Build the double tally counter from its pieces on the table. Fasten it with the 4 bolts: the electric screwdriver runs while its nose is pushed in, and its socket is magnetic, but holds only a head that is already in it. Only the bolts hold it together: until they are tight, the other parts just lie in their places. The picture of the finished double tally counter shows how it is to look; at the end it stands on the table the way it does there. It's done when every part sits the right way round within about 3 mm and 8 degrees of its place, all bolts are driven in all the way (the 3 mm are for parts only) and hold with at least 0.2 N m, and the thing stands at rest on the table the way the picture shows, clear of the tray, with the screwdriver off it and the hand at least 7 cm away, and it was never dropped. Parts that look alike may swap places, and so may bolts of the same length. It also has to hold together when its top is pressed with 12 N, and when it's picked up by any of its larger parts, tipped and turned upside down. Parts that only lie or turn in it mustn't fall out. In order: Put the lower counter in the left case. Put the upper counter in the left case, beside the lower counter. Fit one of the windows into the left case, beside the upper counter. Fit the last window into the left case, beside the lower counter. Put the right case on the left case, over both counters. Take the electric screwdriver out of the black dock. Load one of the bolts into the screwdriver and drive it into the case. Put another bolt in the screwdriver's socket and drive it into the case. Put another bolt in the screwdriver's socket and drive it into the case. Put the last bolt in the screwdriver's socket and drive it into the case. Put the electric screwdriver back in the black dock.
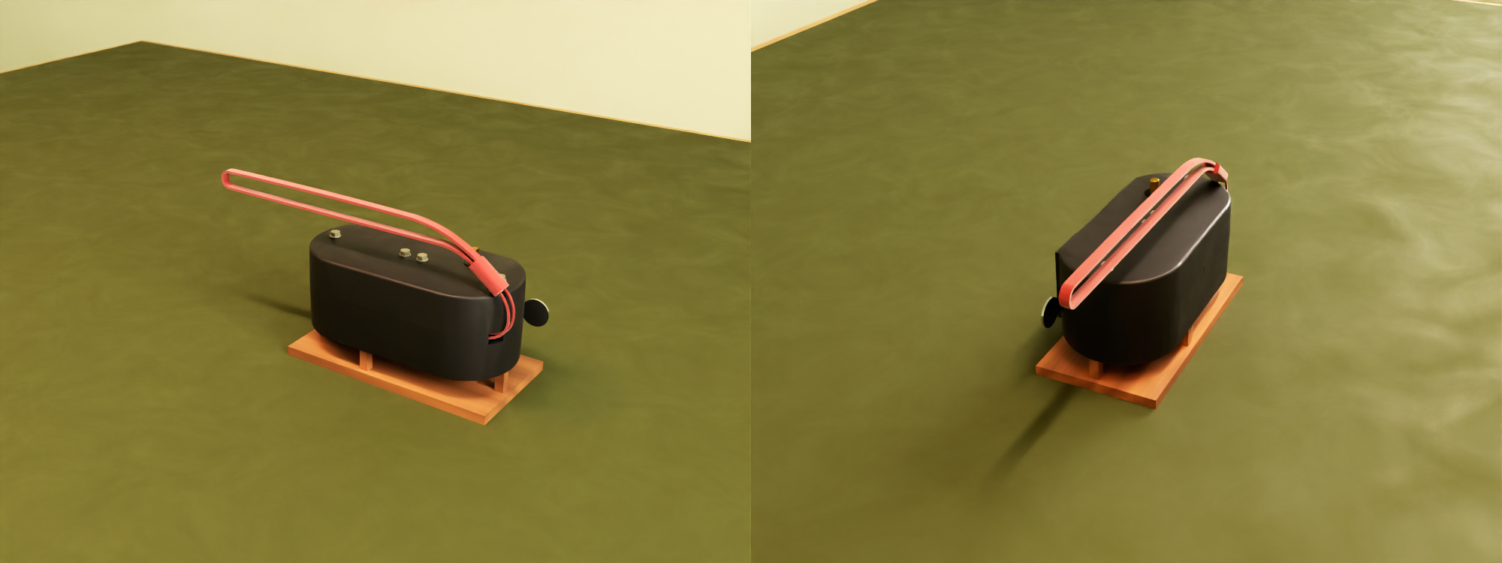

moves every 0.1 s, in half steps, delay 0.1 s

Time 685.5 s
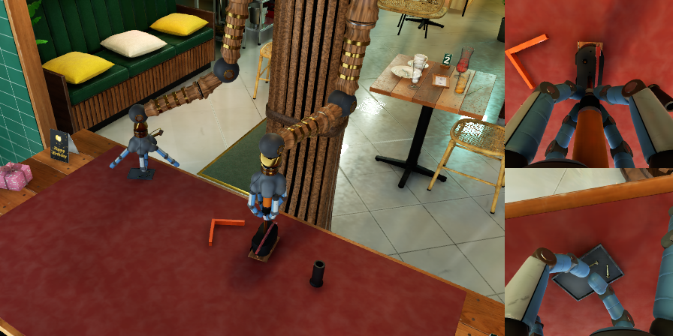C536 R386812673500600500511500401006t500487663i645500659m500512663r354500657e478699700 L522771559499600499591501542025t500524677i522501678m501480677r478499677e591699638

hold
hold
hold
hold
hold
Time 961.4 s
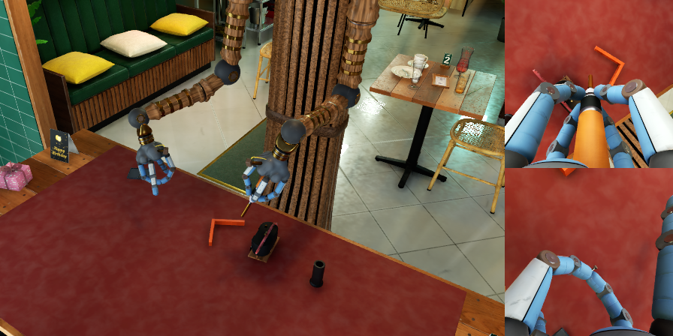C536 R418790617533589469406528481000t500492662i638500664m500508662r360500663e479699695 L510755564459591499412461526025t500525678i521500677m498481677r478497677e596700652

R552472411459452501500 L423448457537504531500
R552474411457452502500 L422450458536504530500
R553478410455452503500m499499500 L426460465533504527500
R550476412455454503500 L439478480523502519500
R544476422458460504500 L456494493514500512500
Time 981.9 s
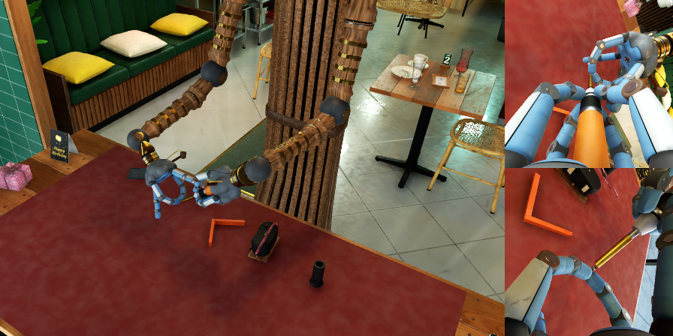C536 R443776573560562449450479416000t500492662i638500664m500507662r360500663e467694681 L465755562433566534431428506025t500525678i521500677m499481677r478497677e581695616

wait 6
Lt500475486
hold
hold
hold
Lt500475485
hold
hold
hold
hold
Rm501499499
hold
hold
Rt500501500
hold
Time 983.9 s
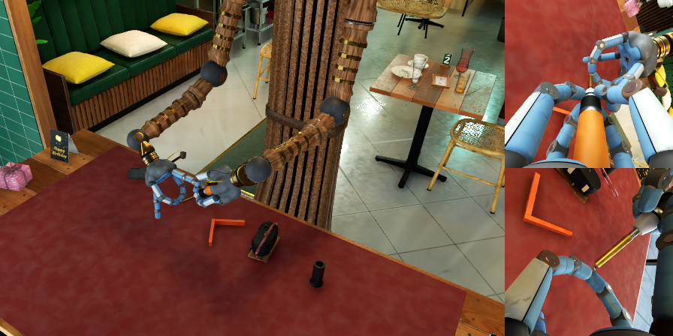C536 R443776572560562449450479416000t500492662i638500664m500507662r360500663e467694681 L465755562433566534431428506025t500525678i521500677m499481677r478497677e581695616

Rm500499499
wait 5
Lm500534476
hold
hold
hold
hold
Rm499498499
hold
hold
hold
hold
R504496502
hold
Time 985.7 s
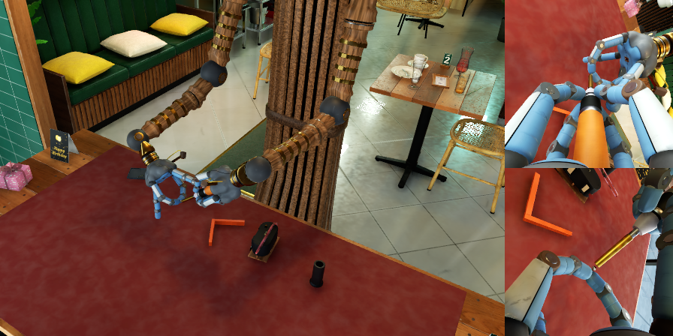C536 R443776572560562449450479416000t500493663i638500664m500508663r360500663e467694681 L465755562433566534431428506025t500525678i521500677m498481677r478497677e581695616

R505498501m500499499
hold
R504496500
hold
hold
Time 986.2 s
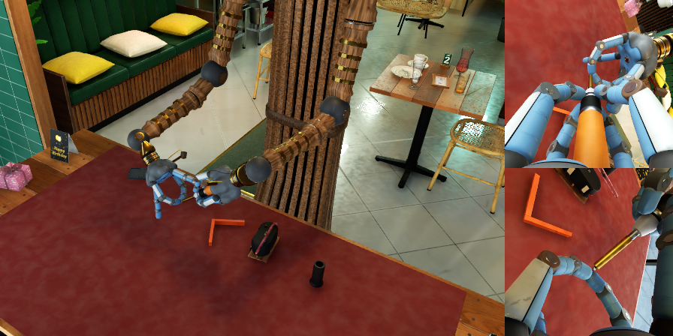C536 R444776572560562449450479416000t500493663i638500664m500508663r360500663e467695682 L465755562433566534431428506025t500525678i521500677m498481677r478497677e581695616

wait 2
R503498501
R504498500
R504500500
hold
R502498499
hold
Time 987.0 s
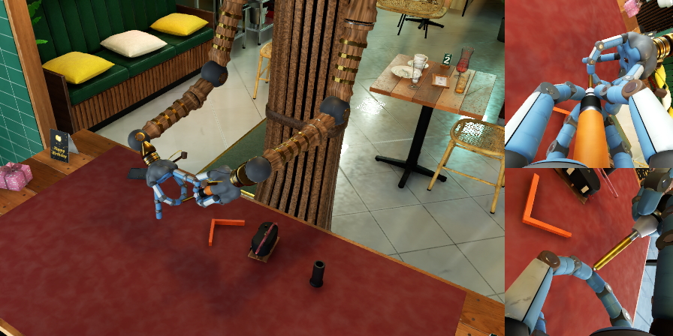C536 R444776572560562449450479416000t500493663i638500664m500508663r360500663e467695681 L465755562433566534431428506025t500525678i521500677m498481677r478497677e581695616

hold
hold
R503496501
Rt500501499
R504496502
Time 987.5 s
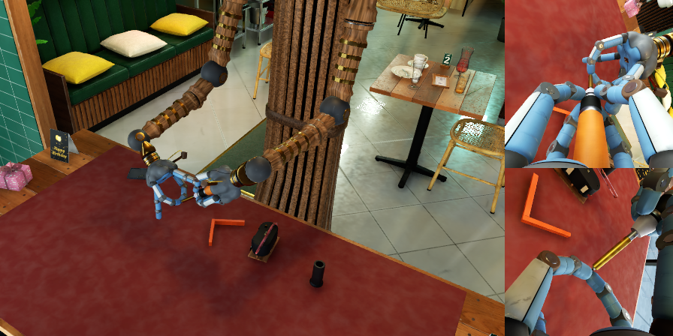C536 R444776572560562449450479416000t500493663i638500664m500508663r360500663e467695681 L465755562433566534431428506025t500525678i521500677m498481677r478497677e581695616

R504496502
Rm501498499 Lm501534476
hold
R503496501
hold
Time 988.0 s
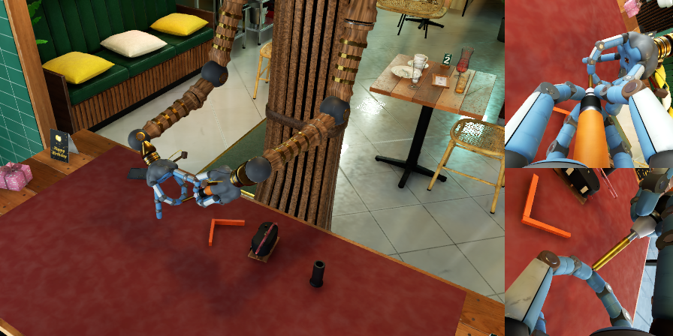C536 R444775572560562449450479416000t500492663i638500664m500508663r360500663e467695682 L465755562433566534431428506025t500525678i521500677m499481677r478497677e581695616

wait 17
Rm500498498
hold
hold
hold
hold
hold
hold
hold
hold
hold
Rt500501500
hold
hold
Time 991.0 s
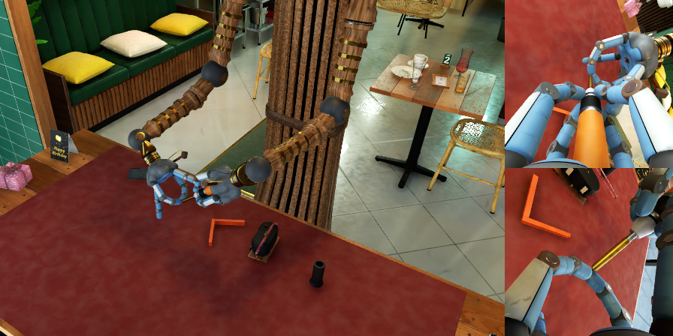C536 R444775572560562449450479416000t500493663i638500664m500508663r360500663e467695682 L465755562433566534431428506025t500525678i521500677m499481677r478497677e581695616

hold
hold
hold
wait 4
R501500502
R499500503t500501499
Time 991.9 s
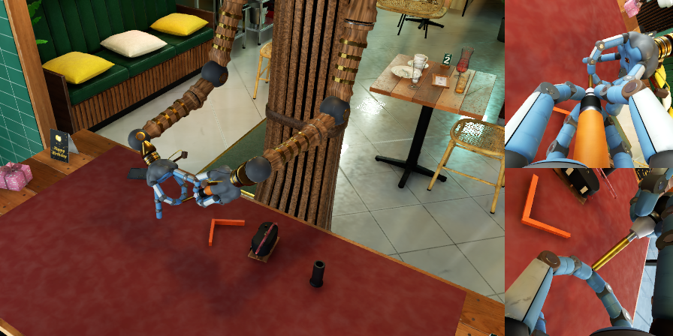C536 R444775572560562449450479416000t500493663i638500664m500508663r360500663e467695682 L465755562433566534431428506025t500525678i521500677m499481677r478497677e581695616

R499500503
R498502501 Lt500474485
R498502501 L503496501
R499502503 Lm500534476
hold
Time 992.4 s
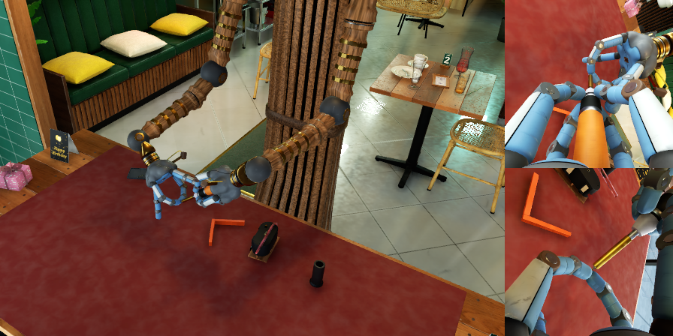C536 R443776572560562449450479416000t500492663i638500664m500508663r360500663e467694681 L465755562433566534431428506025t500525678i521500677m499481677r478497677e581695616

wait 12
Li466500476
hold
hold
hold
Rm499498499
hold
Lm501534476
Rm500498499
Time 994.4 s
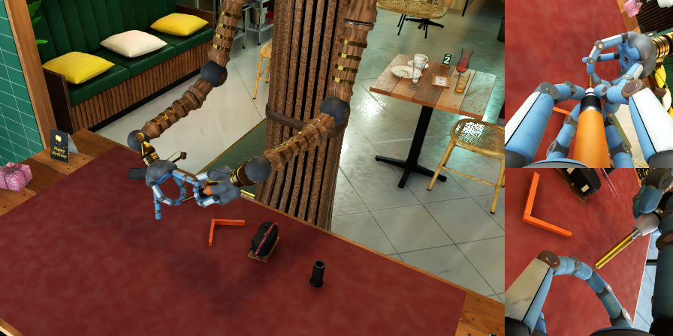C536 R443776572560562449450479416000t500493663i638500664m499508663r360500663e467694681 L465755562433566534431428506025t500525678i521500677m498481677r478497677e581695616

hold
hold
hold
hold
hold
hold
hold
hold
hold
hold
hold
Lt500474484
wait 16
Rm501498498
R503500501m501499499
Rt500501500i501500499m500499500
Rt500499500i501500500m499500500 Lm500534476
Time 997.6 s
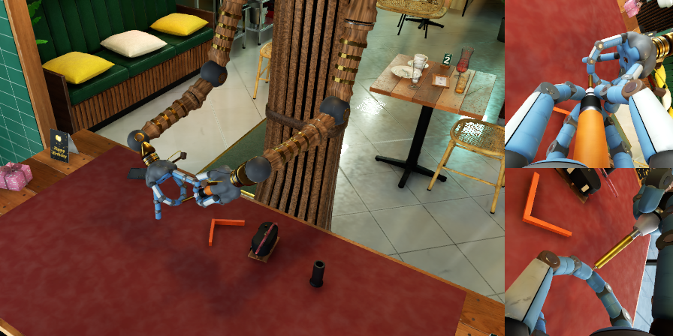C536 R443776572560562449450479416000t500493663i638500664m500508663r360500663e467694681 L465755562433566534431428506025t500525678i521500677m499481677r478497677e581695616

Rt500498500m499501500
Rt500497500i501500499m500503500
Rt500497500m500504500
Rt500495500i501500499m500506500
Rt500492500i504500497m500506500r497500497
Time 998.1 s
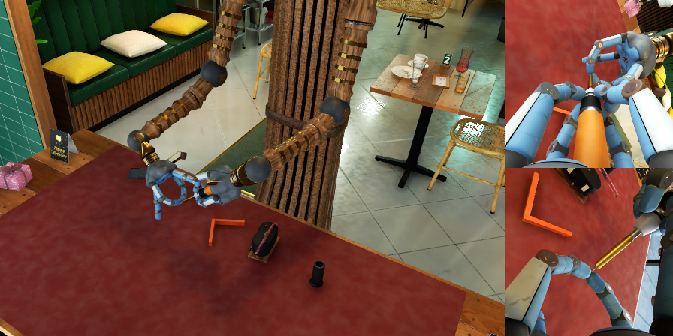C536 R443777572560562449450479416001t500490663i638500664m499510663r360500663e467694681 L465755562433566534431428506025t500525678i521500677m498481677r478497677e581695616

Rt500494500i506500495r495500496
Rt500498500 Li467499476
R501496502i503500497
R498494508i503500497r495500496
R496488516i504500496
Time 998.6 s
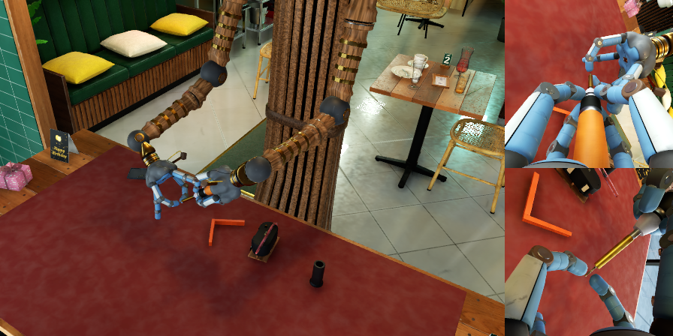C536 R443776572560562449450479416013t500483663i643500661m499516663r358500661e467694681 L465755562433566534431428506025t500525678i521500677m498481677r478497677e581695616

R489480532
R485472546498498501500i505500496r499500499
R509476550495490508500
R545488548490480515500i503500497
R581504533485472521500 L511496498498500497500
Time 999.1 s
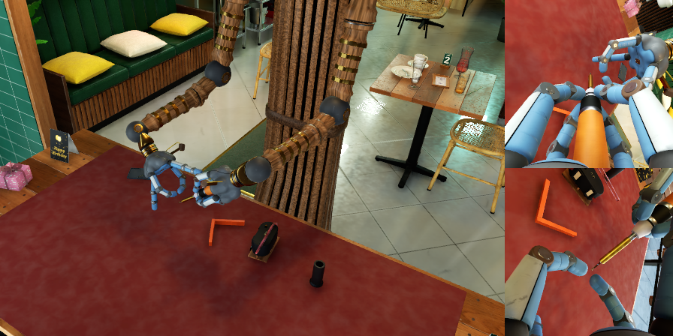C536 R442772581559563450453476415013t500484663i646500658m499516663r354500658e472697687 L465755562433566534431428506025t500525678i521500677m498481677r478497677e581695616

R599516518482466525500 L523496496495500491500
R607522508481464527500 L542494489490500483500
R606524506480464528500t500498500m501503500 L561494485487500475500
R602526507480466526500t500492500m501508500 L579492481484500465500
R599526506480466526500m500509500 L593490477480500458500m501534476
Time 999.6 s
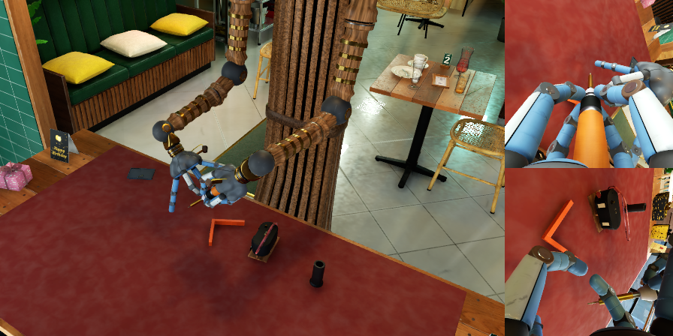C536 R467776587558569457489454412014t500483663i646500657m500516663r354500658e488700697 L474755559442576529423437510025t500525678i521500677m498481677r478497677e583696618

R600526508480466526500 L602490476479500457500
R600524512480466526500 L602490476478500455500
R600524512480466528500e543498530 L600490476479500452500
R599524511480466528500 L599492474479500452500
R598522504480468526500 L588500476482500457500
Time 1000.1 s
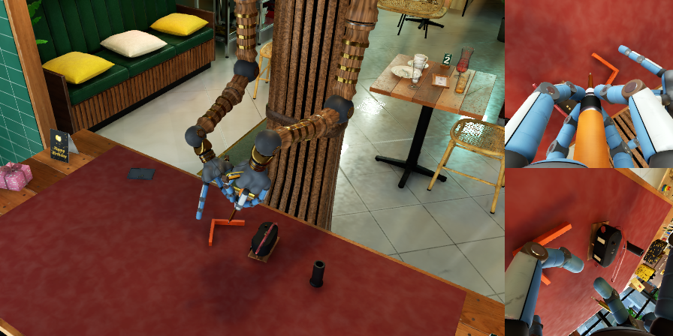C536 R494784589553576462531441425030t500476663i646500657m500525663r354500658e500700706 L502754552476596512405474519025t500525678i521500677m498481677r478497677e585697623

R597520498480468526500 L573512482484500465500
R571518471485474521500 L543526491489500478500
R540512441490482515500 L515536498496500489500
R508508428493492509500 L503534501
R489510430 L501520502
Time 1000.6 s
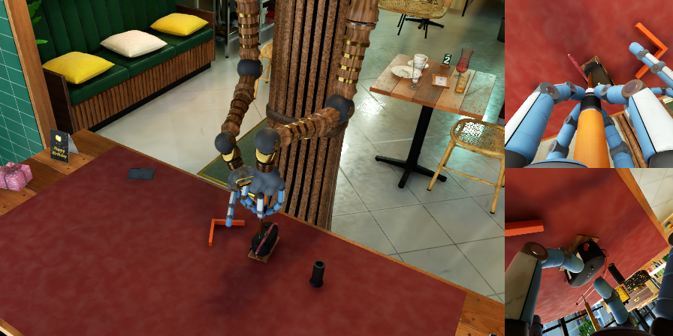C536 R516790583546581463561441447030t500476663i646500657m500525663r354500658e500699706 L519759547501600500402501520025t500525678i521500677m498481677r478497677e586698625

R491516450 L502508503
R503522470 L503502505
R510528485 L503500505
R512530488500500500500
R509526492 L501498502
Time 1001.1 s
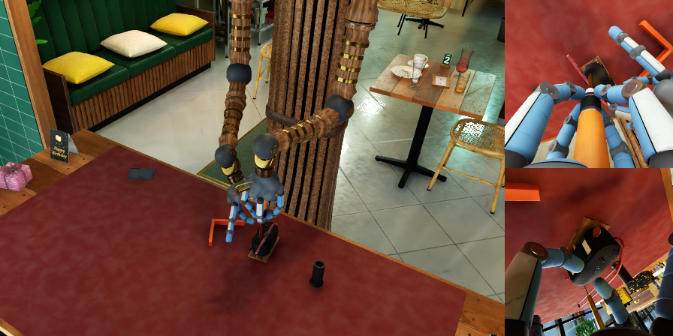C536 R516796570545581462562441448030t500476663i646500657m500525663r354500658e491699693 L519763547502600500402502520025t500525678i521500677m498481677r478497677e586698626

R505520492
R502512496
hold
hold
hold
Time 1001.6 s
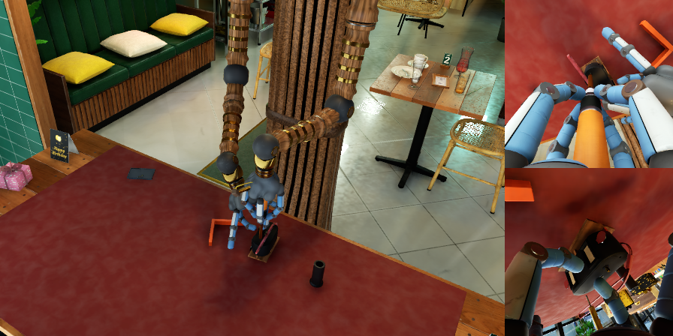C536 R517801568545581463562441448030t500476663i646500657m500525663r354500658e489699689 L519764547502600500402502520025t500525678i521500677m498481677r478497677e586698626

hold
R499498503
hold
hold
hold
hold
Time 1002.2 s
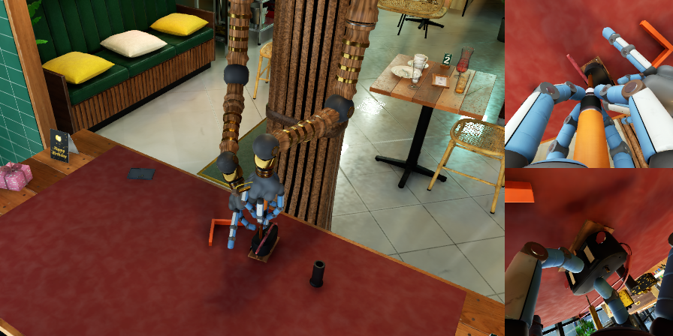C536 R517801568545581463562441448030t500476663i646500657m500525663r354500658e489699689 L519764547502600500402502520025t500525678i521500677m498481677r478497677e586698626

hold
hold
hold
hold
hold
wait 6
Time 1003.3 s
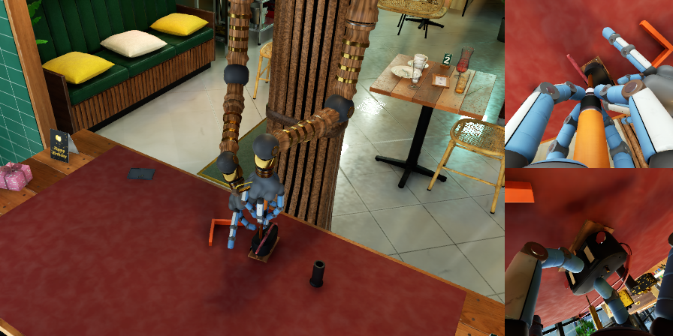C536 R517801568545581463562441448030t500476663i646500657m500525663r354500658e489699689 L519764547502600500402502520025t500525678i521500677m498481677r478497677e586698626

hold
hold
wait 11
Li467500477
hold
hold
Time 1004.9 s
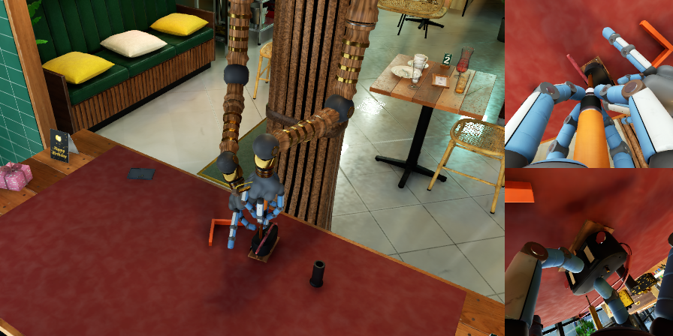C536 R517801568545581463562441448030t500476663i646500657m500525663r354500658e489699689 L519764547502600500402502520025t500525678i521500677m499481677r478497677e586698626

hold
hold
hold
hold
Li467499477
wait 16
